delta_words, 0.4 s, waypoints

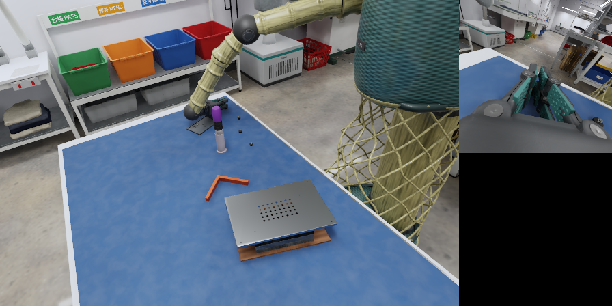R -101 791 1465, 68 23 70, 72 0 -70, 6. Base. Camera 831, -6 61 79, 100 9 0

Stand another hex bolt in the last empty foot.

R right 0 open 17 B500500500
